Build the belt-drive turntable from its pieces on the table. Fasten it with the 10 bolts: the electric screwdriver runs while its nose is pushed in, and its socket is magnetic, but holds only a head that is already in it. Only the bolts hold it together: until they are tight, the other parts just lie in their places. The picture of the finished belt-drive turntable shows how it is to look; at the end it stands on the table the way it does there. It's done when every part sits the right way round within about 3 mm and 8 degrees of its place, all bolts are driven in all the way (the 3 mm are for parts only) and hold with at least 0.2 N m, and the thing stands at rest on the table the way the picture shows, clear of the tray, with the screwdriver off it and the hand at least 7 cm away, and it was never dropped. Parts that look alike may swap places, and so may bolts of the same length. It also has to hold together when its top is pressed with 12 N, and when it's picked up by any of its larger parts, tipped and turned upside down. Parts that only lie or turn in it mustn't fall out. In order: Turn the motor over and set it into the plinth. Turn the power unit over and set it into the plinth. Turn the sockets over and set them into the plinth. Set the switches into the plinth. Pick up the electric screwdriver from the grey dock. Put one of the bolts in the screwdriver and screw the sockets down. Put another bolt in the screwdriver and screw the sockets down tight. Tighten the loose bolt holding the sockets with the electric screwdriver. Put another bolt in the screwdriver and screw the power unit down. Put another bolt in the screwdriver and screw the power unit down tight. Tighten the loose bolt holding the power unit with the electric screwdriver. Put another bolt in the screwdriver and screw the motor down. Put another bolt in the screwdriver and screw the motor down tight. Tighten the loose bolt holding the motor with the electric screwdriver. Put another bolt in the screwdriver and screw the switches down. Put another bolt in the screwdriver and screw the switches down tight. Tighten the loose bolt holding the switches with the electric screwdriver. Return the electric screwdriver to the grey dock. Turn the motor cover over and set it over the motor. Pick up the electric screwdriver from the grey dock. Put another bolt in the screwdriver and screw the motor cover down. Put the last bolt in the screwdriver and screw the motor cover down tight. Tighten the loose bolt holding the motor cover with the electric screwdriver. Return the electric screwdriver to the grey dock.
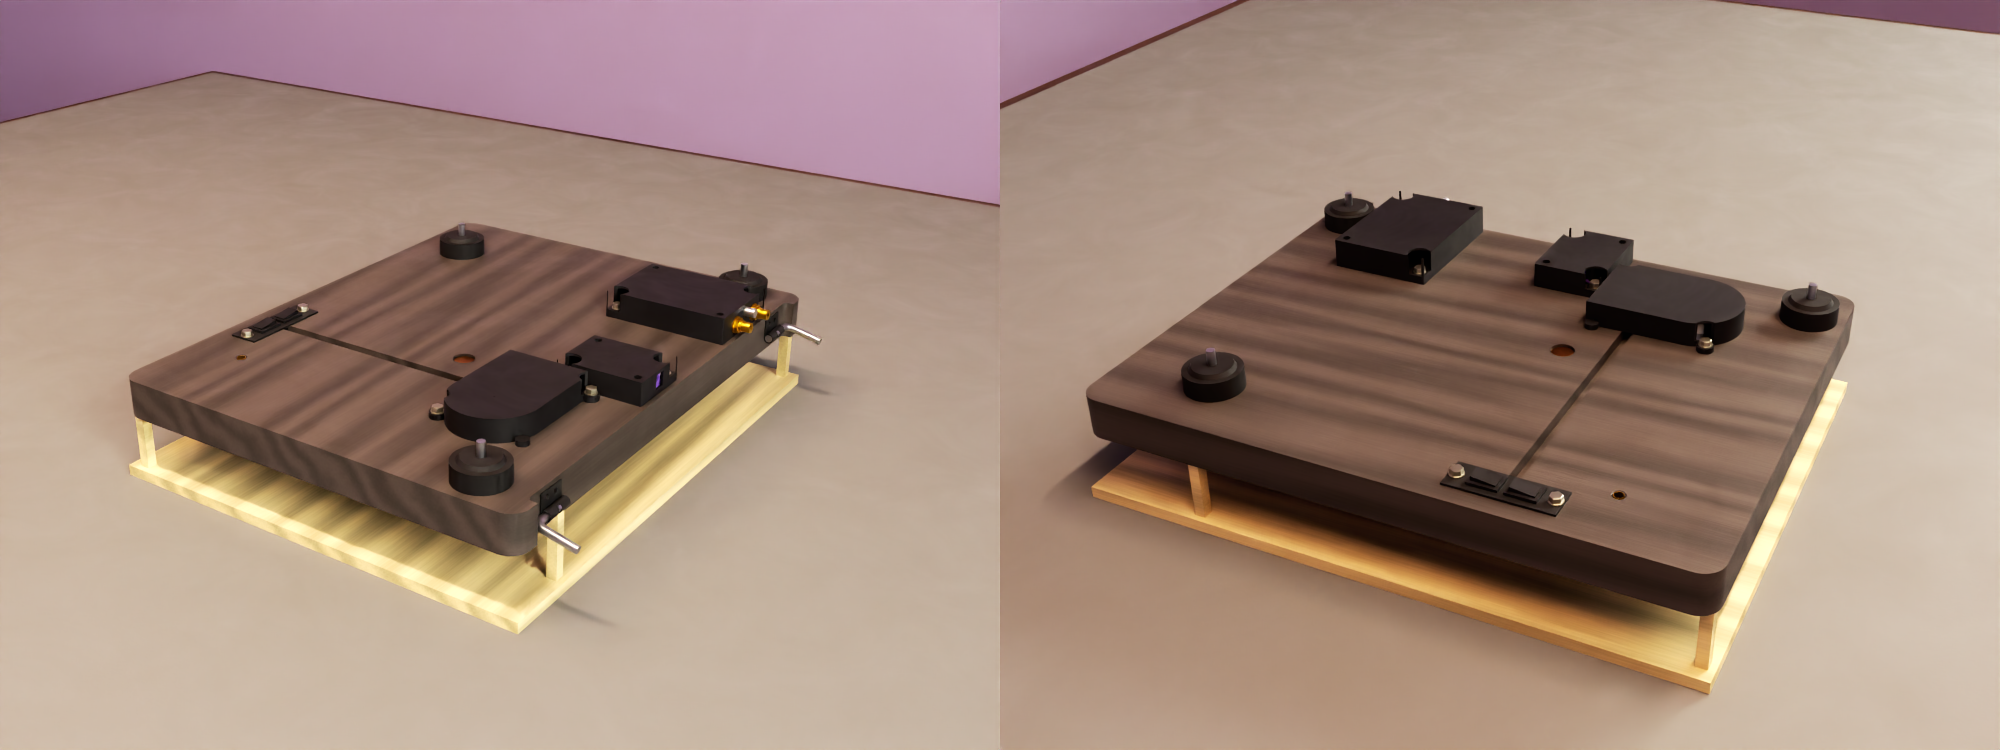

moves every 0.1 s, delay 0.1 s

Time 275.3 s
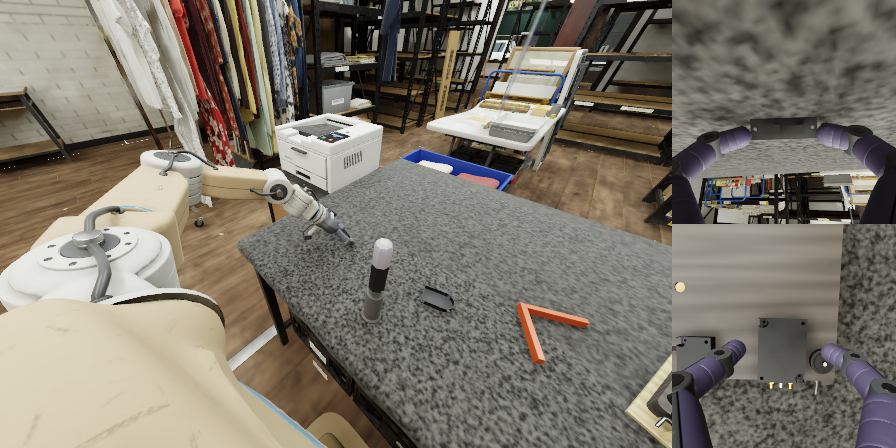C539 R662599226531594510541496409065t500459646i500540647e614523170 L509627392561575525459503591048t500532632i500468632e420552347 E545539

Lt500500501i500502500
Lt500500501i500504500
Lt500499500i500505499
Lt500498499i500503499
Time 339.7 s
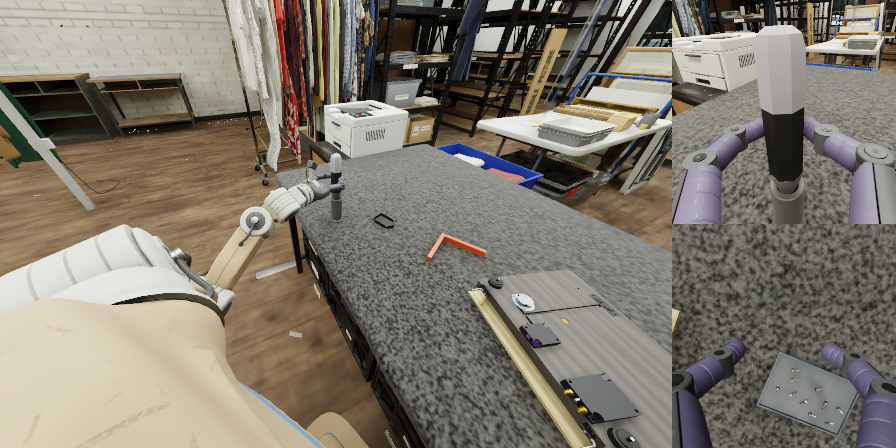C539 R661599226531595510541496409065t500459646i500540647e614522170 L498586413554511583584498446025t500521645i500479646e429605315 E545539

L499468499
L500466499
L500464499e499483522
L499463499
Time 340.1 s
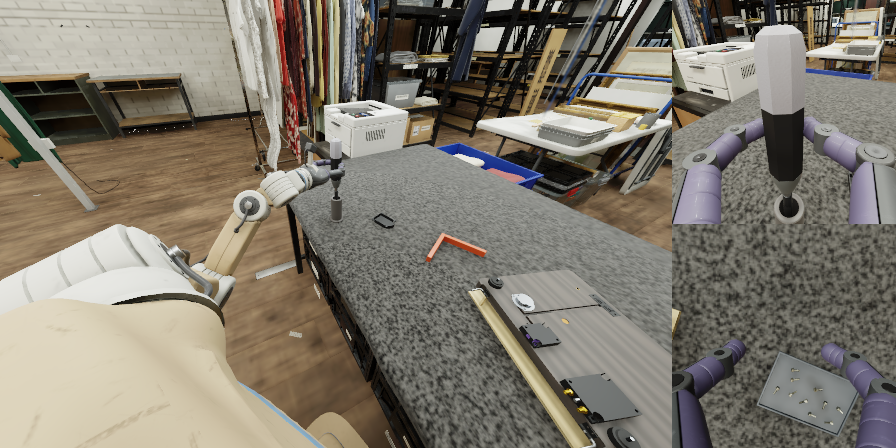C539 R661599226531594510541496409065t500459646i500540647e614522170 L498574413554510583584498446025t500521645i500479646e429601321 E545539

L499465499
L499471499
L499480499
L499489498
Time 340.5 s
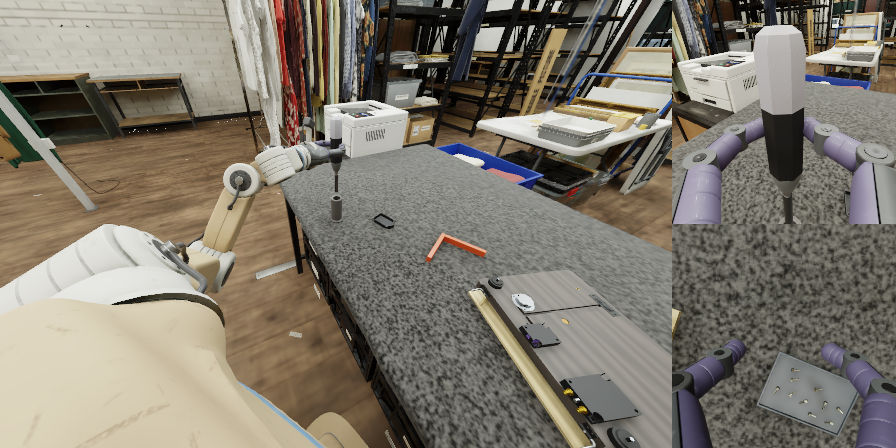C539 R661599226531594510541496409065t500459646i500540647e614522170 L498560413554510584584498446025t500521645i500479646e428593330 E545539

L499494498
hold
hold
hold
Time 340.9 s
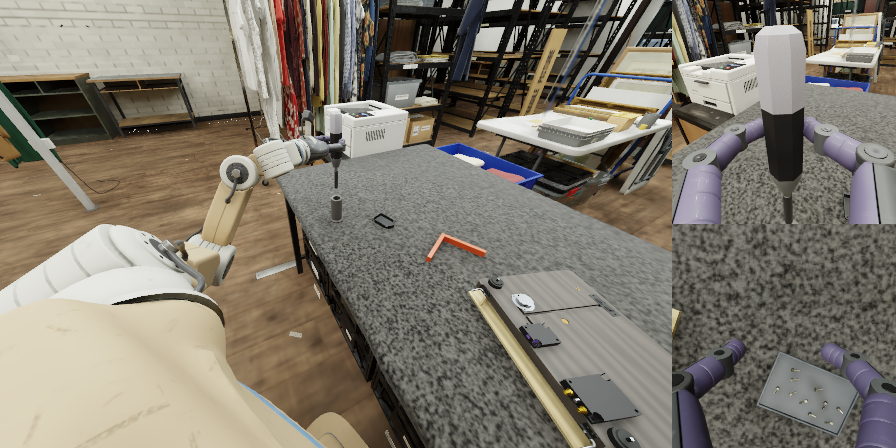C539 R661599226531595510541496409065t500459646i500540647e614522170 L498558413554510583584498446025t500521645i500479646e428591332 E545539

hold
hold
hold
hold
hold
hold
hold
hold
hold
hold
hold
hold
hold
hold
hold
hold
Lt500471486
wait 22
Rt500499500i500501500
Rt500491503i500509502
Rt500481503i500521502
